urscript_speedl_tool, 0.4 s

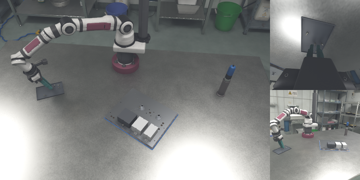R -478 935 836, 30 94 15, -45 0 89, 11. Camera 965, 0 76 65, 100 0 0

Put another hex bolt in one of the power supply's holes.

speedl(in_tool([0.000, -0.001, 0.021, 0.00, 0.00, 0.00]), a=5)
rq_move(219)
